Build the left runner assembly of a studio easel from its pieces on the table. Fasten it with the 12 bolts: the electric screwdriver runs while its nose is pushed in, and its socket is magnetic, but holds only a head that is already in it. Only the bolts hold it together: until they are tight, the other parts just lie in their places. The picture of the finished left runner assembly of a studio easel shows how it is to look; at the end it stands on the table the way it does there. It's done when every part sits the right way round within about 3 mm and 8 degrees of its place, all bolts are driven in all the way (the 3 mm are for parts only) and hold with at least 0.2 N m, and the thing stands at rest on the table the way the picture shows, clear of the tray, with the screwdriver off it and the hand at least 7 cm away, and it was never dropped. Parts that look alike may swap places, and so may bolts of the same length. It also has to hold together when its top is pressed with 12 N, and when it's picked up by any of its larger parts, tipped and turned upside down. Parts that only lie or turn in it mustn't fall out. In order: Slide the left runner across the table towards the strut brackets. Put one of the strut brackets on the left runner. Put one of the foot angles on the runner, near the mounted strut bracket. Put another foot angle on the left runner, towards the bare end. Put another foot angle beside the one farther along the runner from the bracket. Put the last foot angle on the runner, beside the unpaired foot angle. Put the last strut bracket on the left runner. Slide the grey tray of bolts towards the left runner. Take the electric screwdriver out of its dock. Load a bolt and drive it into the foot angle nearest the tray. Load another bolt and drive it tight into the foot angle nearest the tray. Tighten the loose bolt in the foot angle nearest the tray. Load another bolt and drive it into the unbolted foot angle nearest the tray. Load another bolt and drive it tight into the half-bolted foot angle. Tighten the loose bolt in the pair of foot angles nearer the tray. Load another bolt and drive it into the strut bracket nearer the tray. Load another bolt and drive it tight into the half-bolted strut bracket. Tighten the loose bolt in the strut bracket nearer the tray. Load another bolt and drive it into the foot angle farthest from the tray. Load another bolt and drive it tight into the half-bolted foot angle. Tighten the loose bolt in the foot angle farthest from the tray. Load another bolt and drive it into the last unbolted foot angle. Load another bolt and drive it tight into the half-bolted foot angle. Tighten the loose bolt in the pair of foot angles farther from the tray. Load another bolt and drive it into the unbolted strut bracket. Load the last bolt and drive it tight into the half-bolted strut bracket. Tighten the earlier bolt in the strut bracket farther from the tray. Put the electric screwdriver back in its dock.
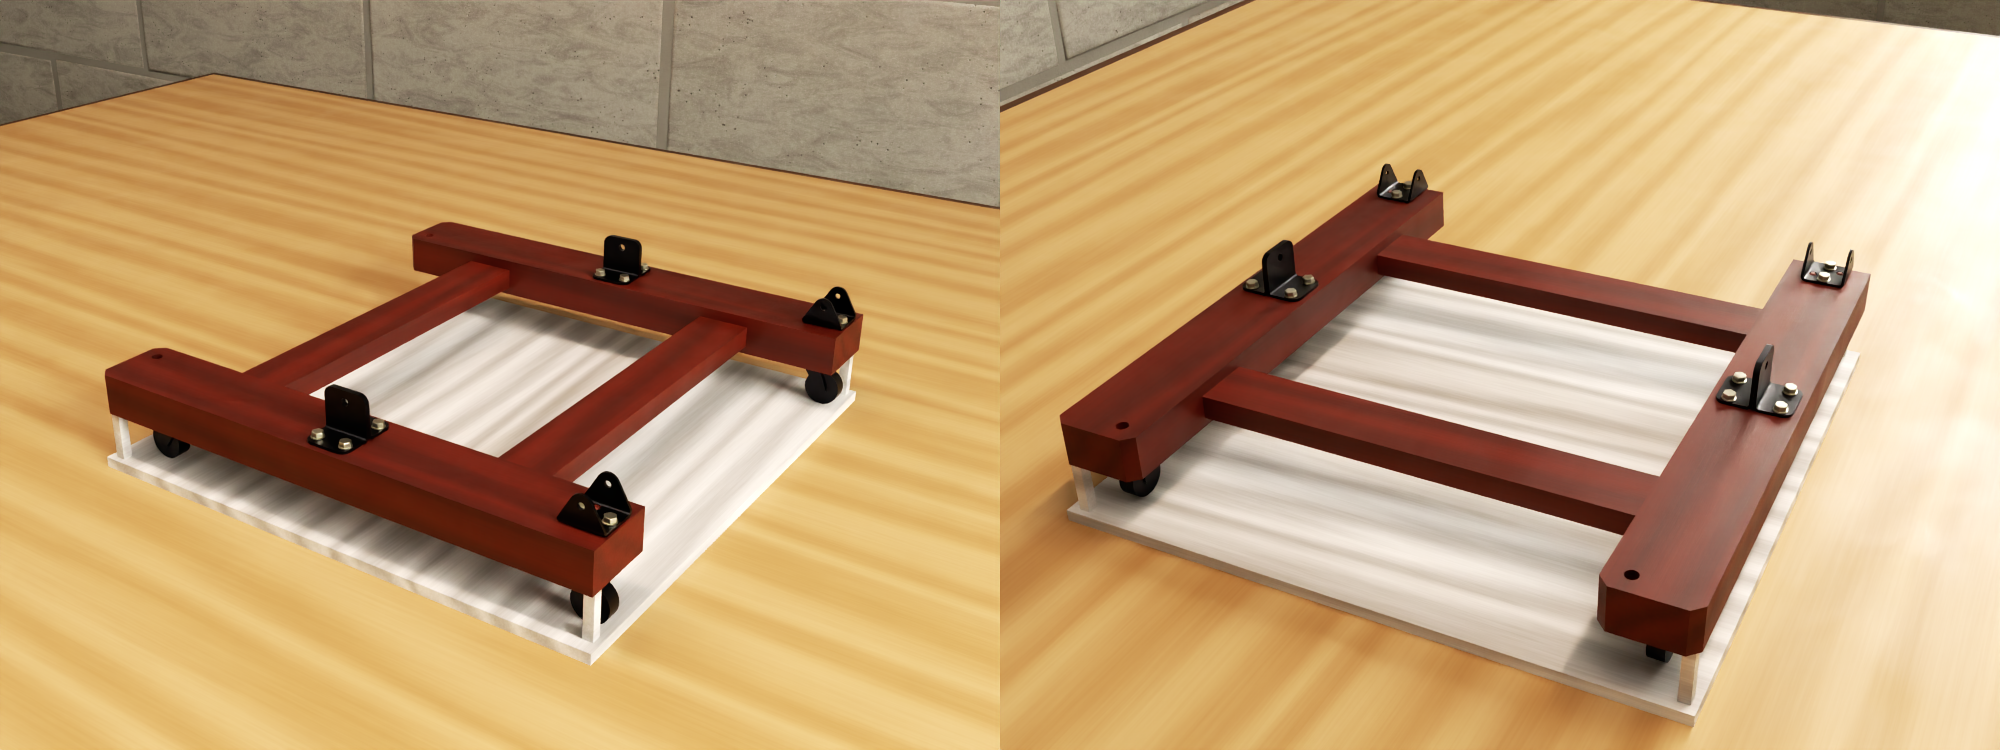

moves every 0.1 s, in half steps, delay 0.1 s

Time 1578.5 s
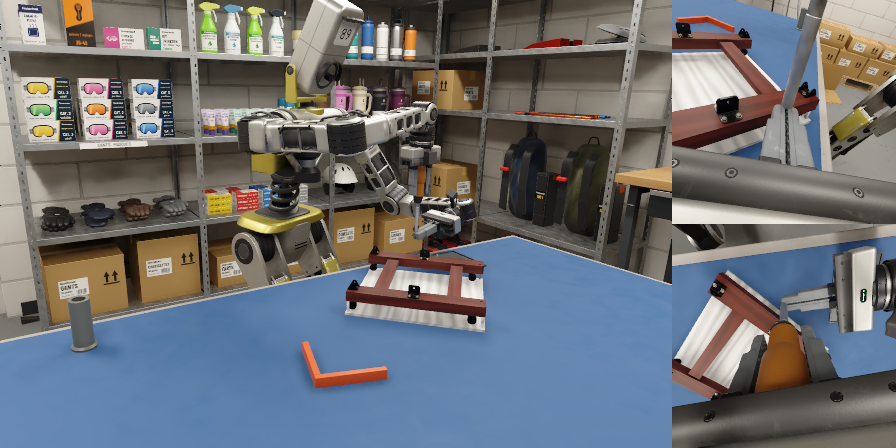C515 R554574593500600501579500561035e502530543 L553604593422522441439500580001e550597681

hold
R497502500
R497498500
R500496500
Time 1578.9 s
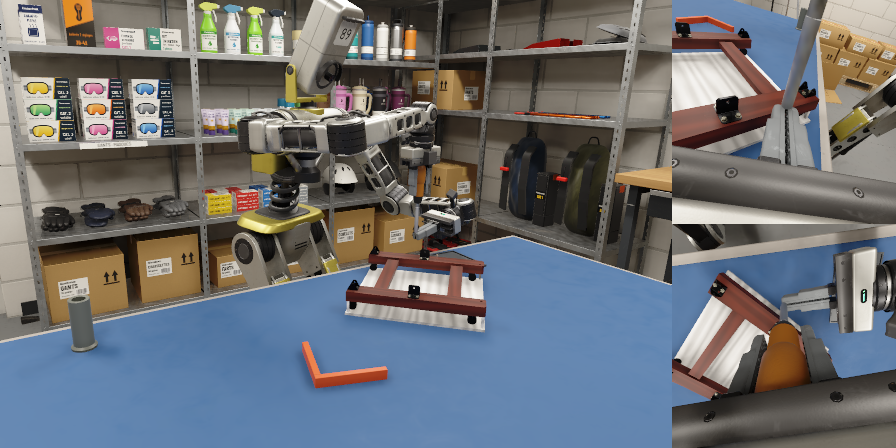C515 R554573593500600500579500561035e502530543 L553604593422522441440500580001e550597681

hold
hold
hold
hold
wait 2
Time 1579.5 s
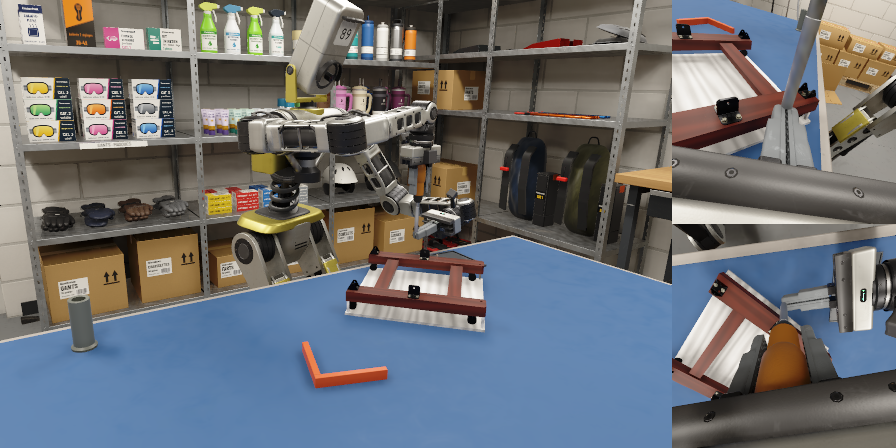C515 R554573593500600500579500561035e502529544 L553604593422522441440500580001e549597680

hold
hold
R500500500
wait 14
L500500500500500500514
L500500500500500500509
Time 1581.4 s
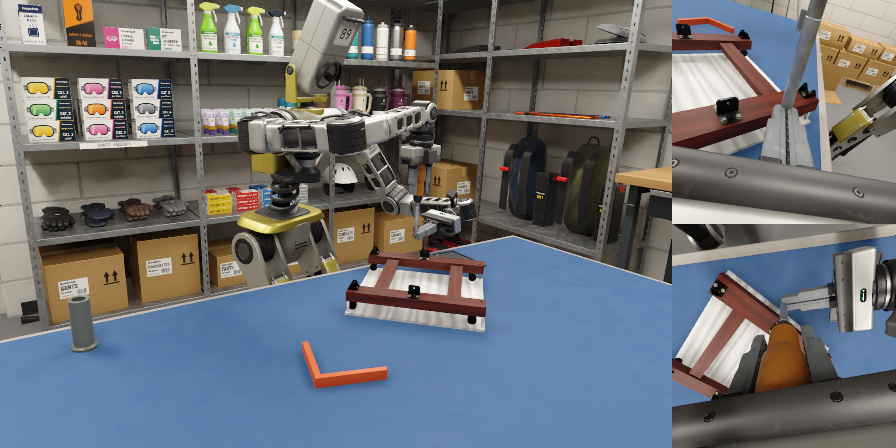C515 R554573593500600500579500561035e502529544 L553604593422522441440500580001e549597680

hold
hold
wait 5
R500494500
R500490500
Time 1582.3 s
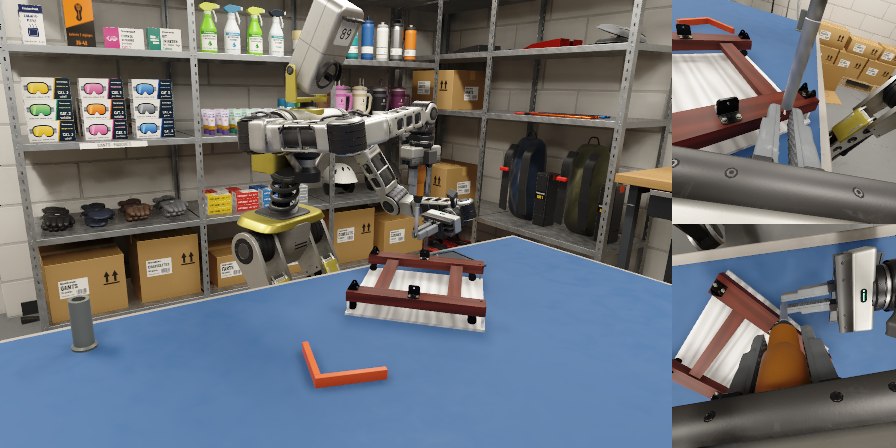C515 R554573593500600500579500561035e502529544 L553604593422522441440500580010e549597680

R500484500
R500482500
R500480500
R498484501
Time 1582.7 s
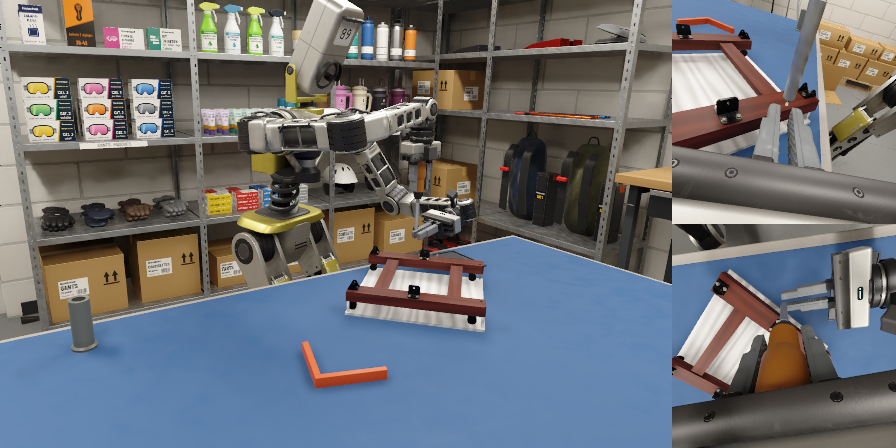C515 R554570593500600500579500561035e502528544 L553604593422522441440500580010e549597680

R500488500
R499492498
hold
hold
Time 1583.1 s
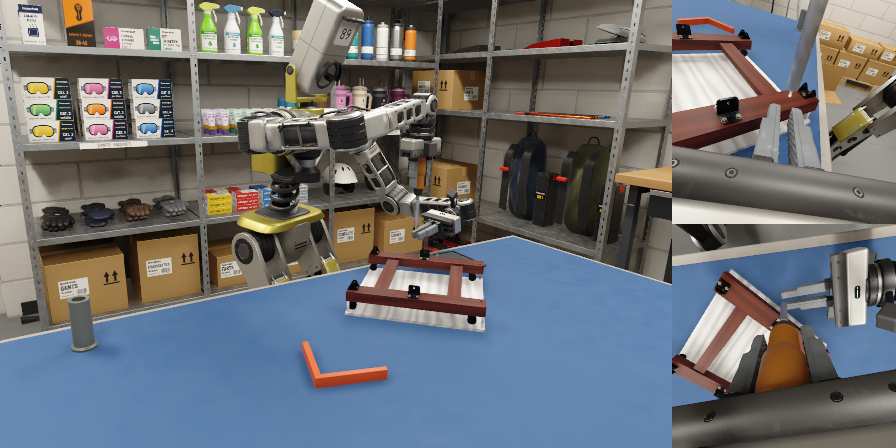C515 R554568593500600500579500561035e502527544 L553604593422522441440500580010e549597680

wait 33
R500498497 L501498502
R495500488 L507496508499502498500
R485502473 L515496514502506496500
R472502453 L517498520506518489500
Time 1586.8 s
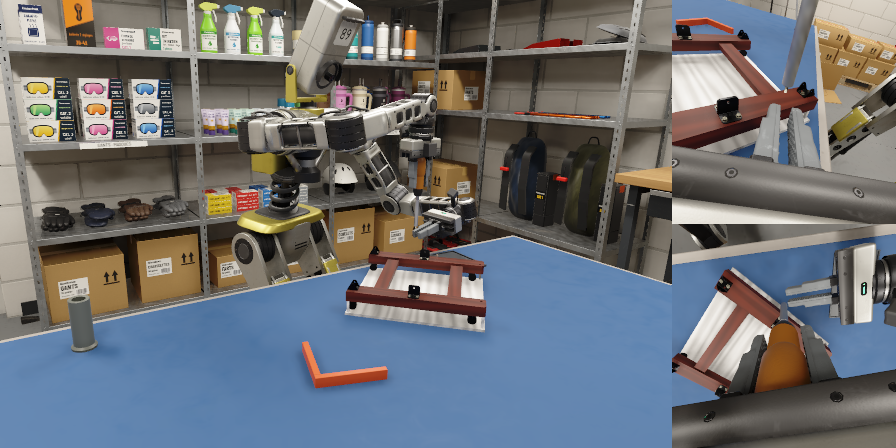C515 R553568591500600500579500561035e502527543 L555603595422522442441501580010e550597681

R461502434 L515502524510532481500
R449504420 L512508526512546468500e572442477
R445506413 L509514529513558460500e585420476
R445506413 L509516529512564455500e579414466
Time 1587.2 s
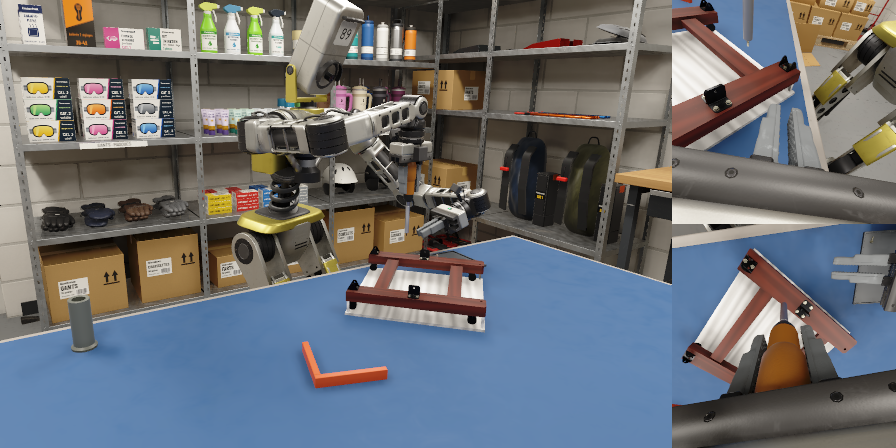C515 R543569576500600500579499561035e491529532 L558604600415542468466503594010e561589677

R446506414 L510516526509566452500e565416462
R448504413 L514516525502566451500e552418465
R448504413 L515516524495568451500e542420472
R446508414 L517516520488568452500e534424481
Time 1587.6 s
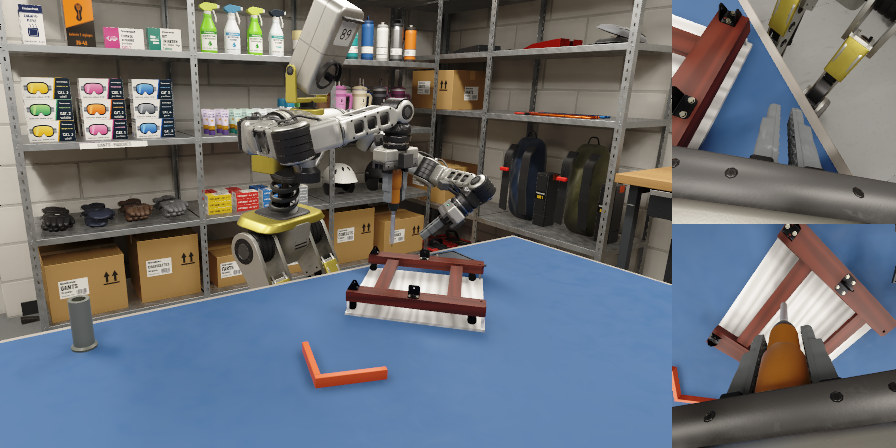C515 R531571556500600501579499561035e473531520 L561608606431571510517503598010e575570669

R446510414 L517514517483566454500
R447508411 L519512515479566457500
R448506413 L518512511473568463500e509480516
R448506416 L517510507467570468500
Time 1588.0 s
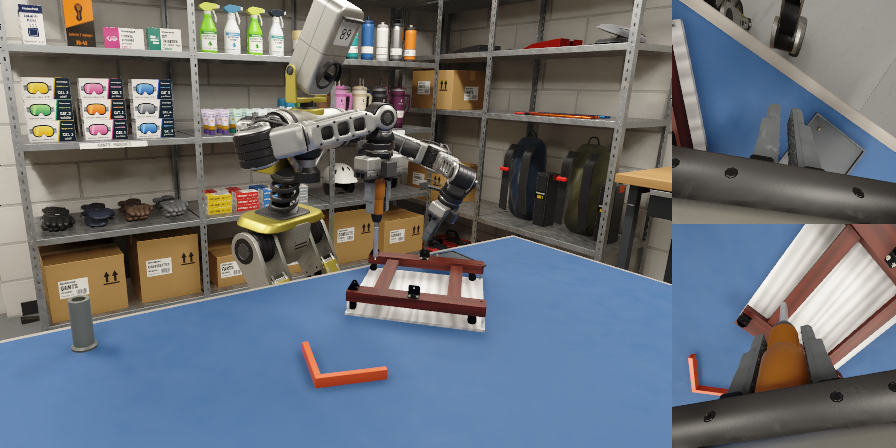C515 R519573537500600501579499561035e454533515 L565611609469592524565502576010e580559667

R451508426 L515508505465570472500
R463510442 L514508504467572481500
R474510459 L512508505473574487500
R486510478 L509506508481576493500
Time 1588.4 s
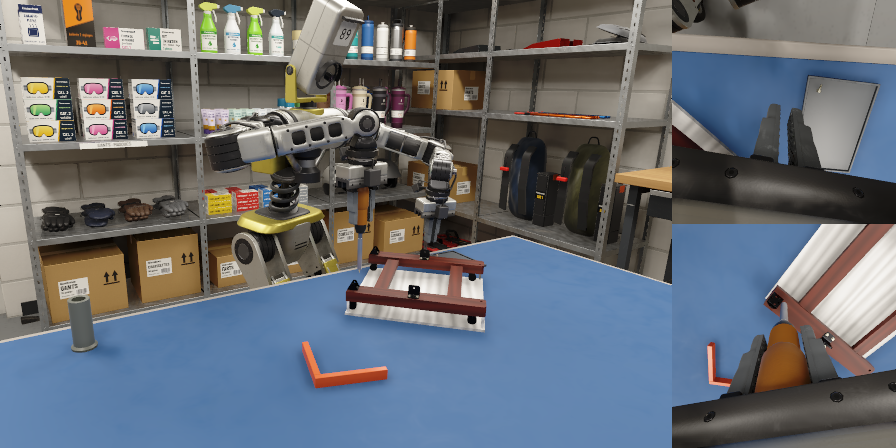C515 R509575522500600500579499561035e440535514 L568613610496600508595501530010e582556676

R495508494 L506506510487580498500
R499502498 L506508510494582500500e503486521
L505508512498582501500
L506506510500582500500
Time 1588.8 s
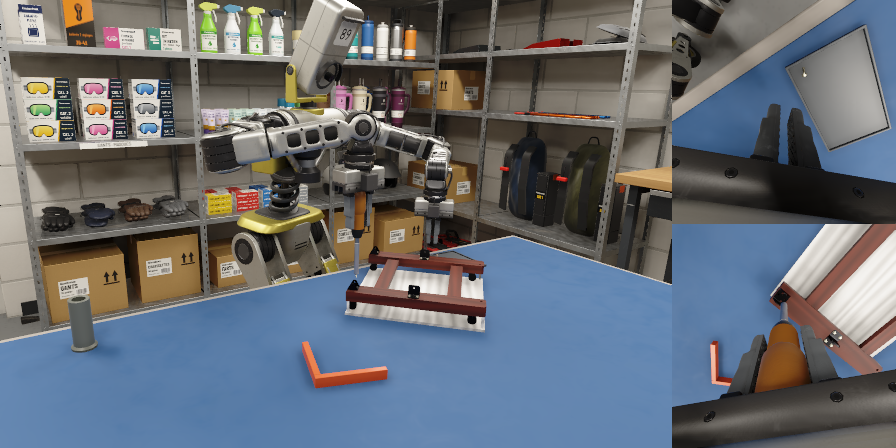C515 R508577520500600500579500561035e437535514 L570615612500600500595500469010e582554682

L506508513500584500500
L506508513500584500500
L505508512500582500500
L505508512500582500500
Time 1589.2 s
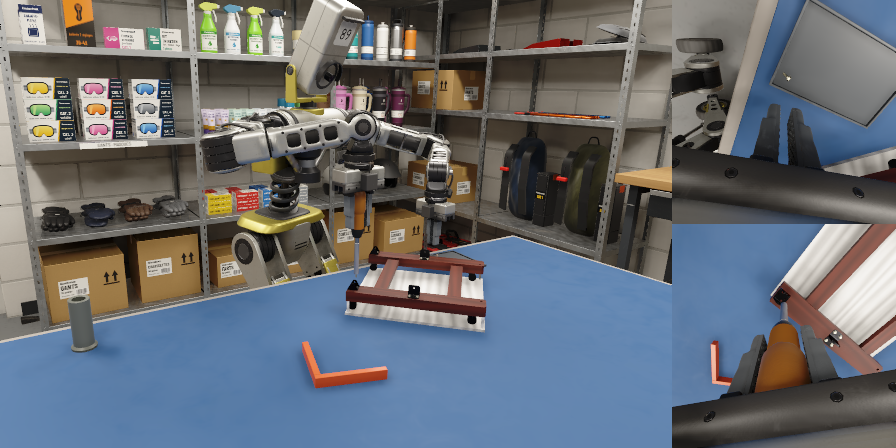C515 R508577520500600500579500561035e437535514 L571616615500600500558500419010e582553685

L505506512500584500500
L505506512500584500500e501486510
L505508512500582500500
L505508512500582500500
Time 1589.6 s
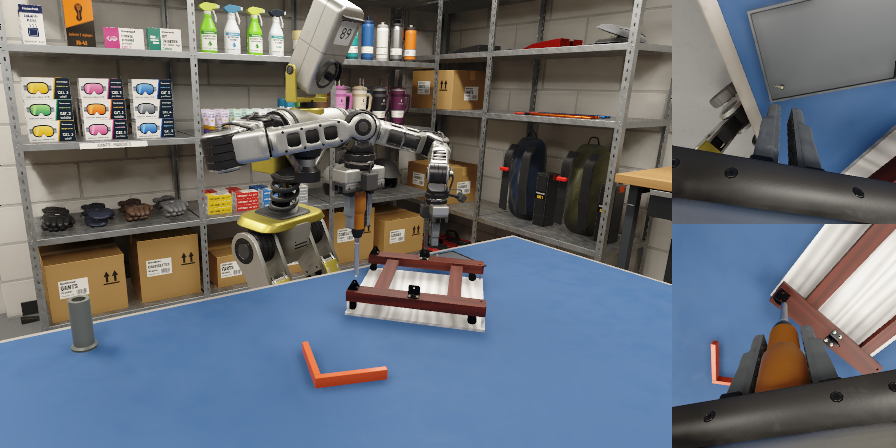C515 R508577520500600500579500561035e437535514 L572618617500600500498500400010e582551687

R500500500 L505508512500584500504
L506508510500584500500
L508508512500580500500
L506506510500572500497
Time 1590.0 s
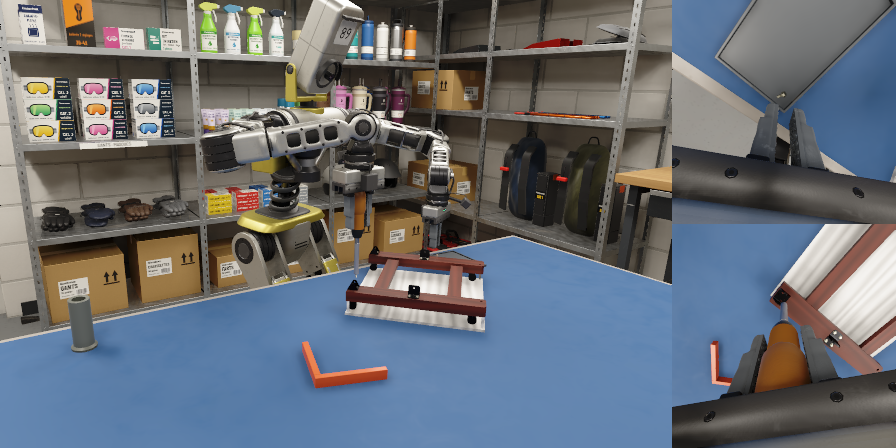C515 R508577520500600500579500561035e437535514 L573620620500600500439500421014e582549689

L504504510500562500500
L504504507500544500500
L503502503500526500500
hold
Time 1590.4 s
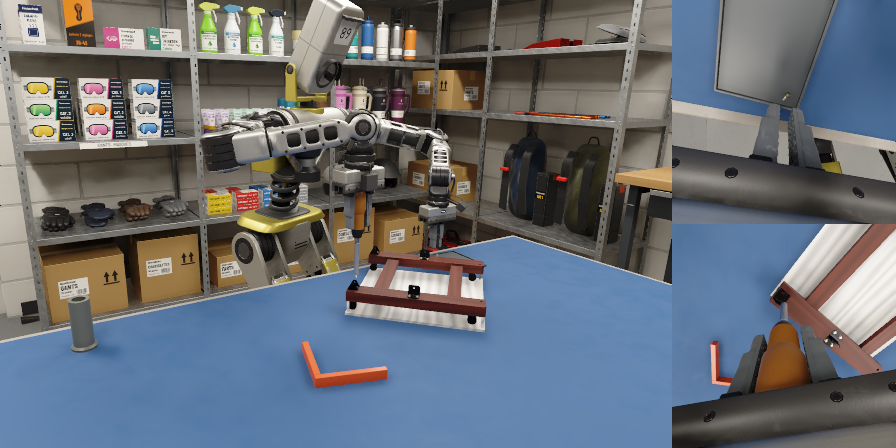C515 R508577520500600500579500561035e437535514 L574621622500600500413500451011e582549691

L500500500500502500500
hold
hold
hold
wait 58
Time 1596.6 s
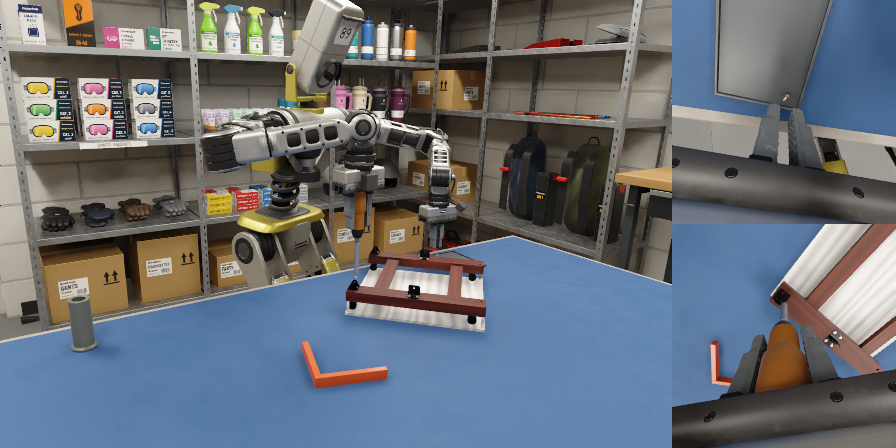C515 R508577520500600500579500561035e437535514 L574621622500600500411500454011e582549691

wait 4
L500500500500498500500
L500502500500490500500
L503504497500480500505e503496497
L506506495500464500500
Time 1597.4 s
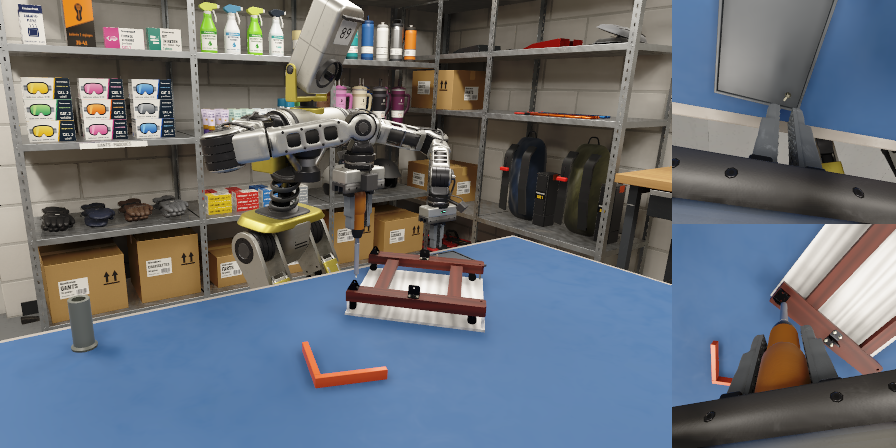C515 R508577520500600500579500561035e437535514 L574621622500600500414500449011e582549691

L508508493500450500504
L508510493500438500500
L509514492500434500500
L508516493500444500500
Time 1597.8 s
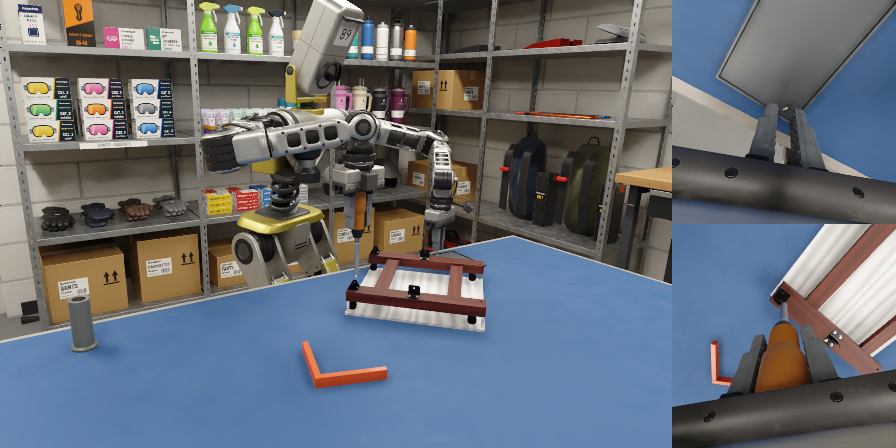C515 R508577520500600500579500561035e437535514 L576623620500600500441500419015e582550690

L506518495499458498500
L503518497499472498500
L502514499500486500504
L502508499
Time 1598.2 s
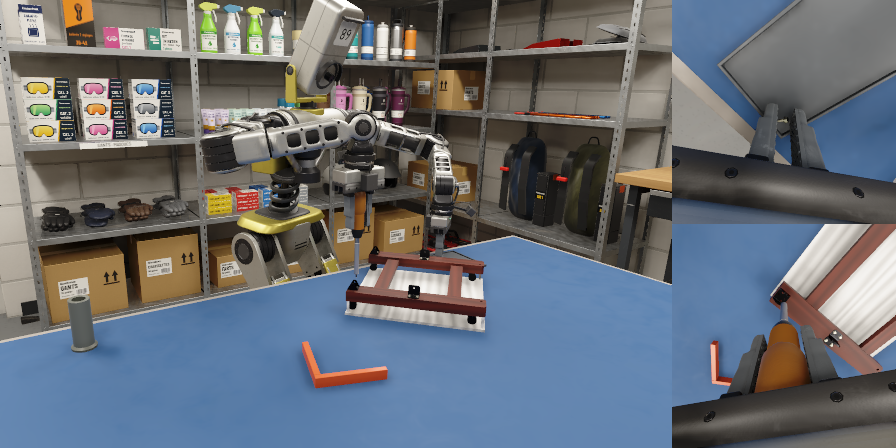C515 R508577520500600500579500561035e437535514 L577627619500600500467500406015e582553689

L501510502
L501510502500500500500
L501508502500500500497
hold
L498510501502500499497
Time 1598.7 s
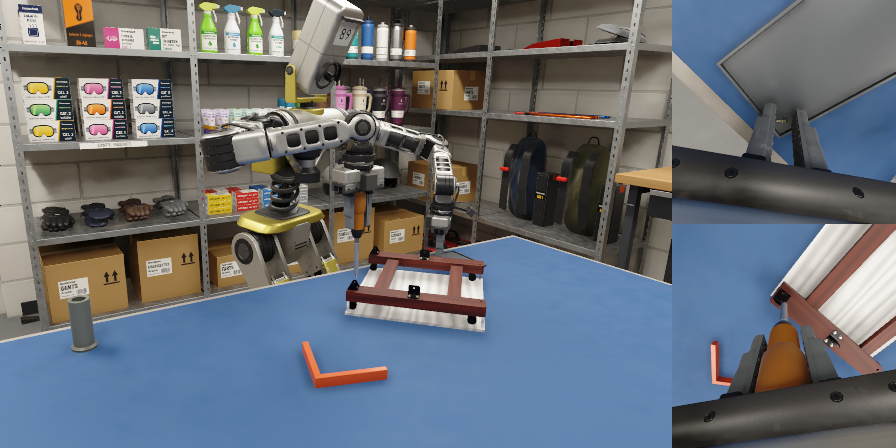C515 R508577520500600500579500561035e437535514 L577627619500600500468500405015e582553688

hold
L500502500500500500497
hold
hold
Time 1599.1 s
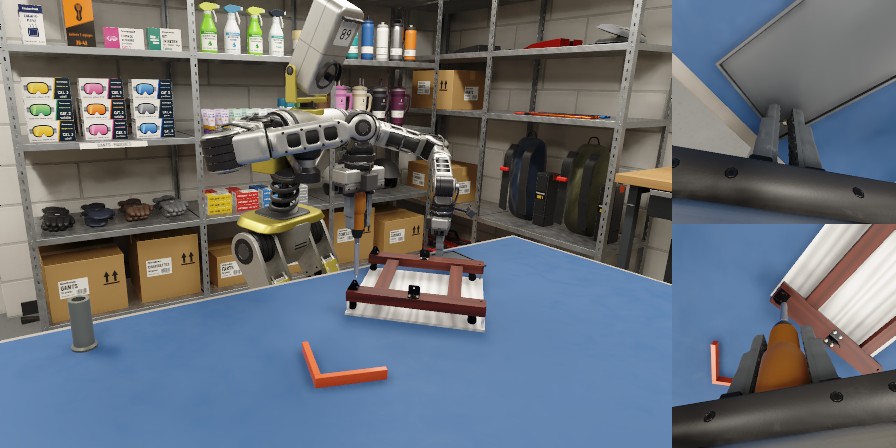C515 R508577520500600500579500561035e437535514 L577628619500600501468501405010e582553688

hold
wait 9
L501498502
L501494502
L505488496
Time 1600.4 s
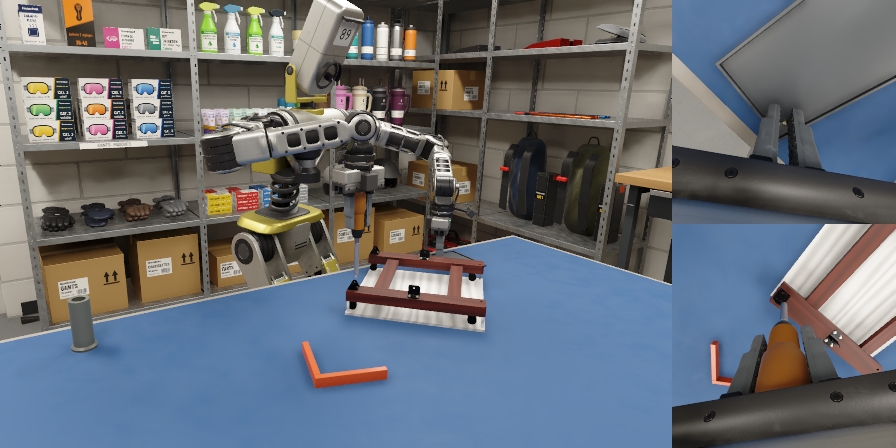C515 R508577520500600500579500561035e437535514 L577628619500600501468501405010e582553688

L511486491
L517490486
L518498484499502498500
L514506488
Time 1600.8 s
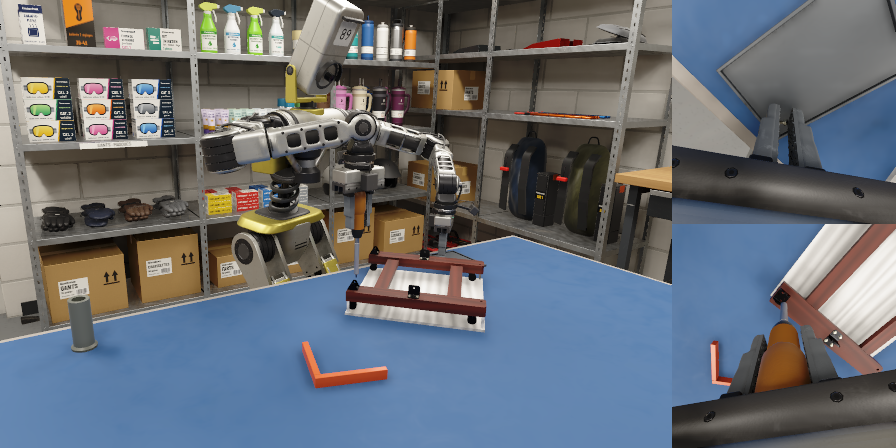C515 R508577520500600500579500561035e437535514 L579625617500600501468501405010e582552687

L509512495
L504512499
L502508499
hold
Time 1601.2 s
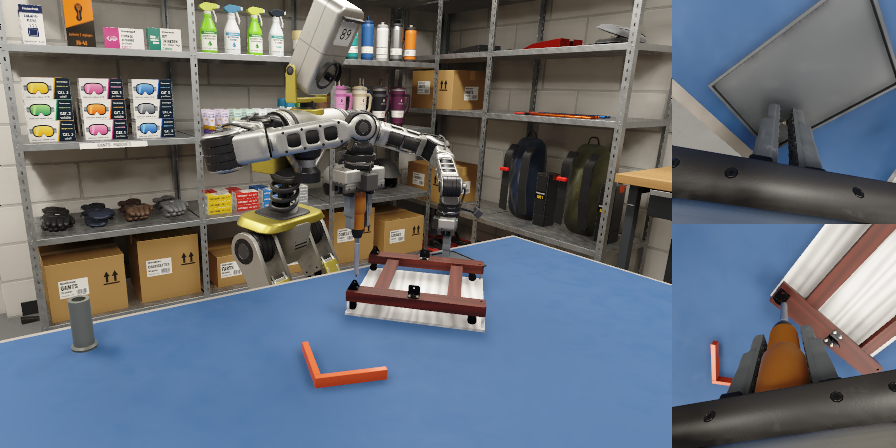C515 R508577520500600500579500561035e437535514 L582627615501600500467500405010e582553685

L500500500500500500507
hold
hold
hold
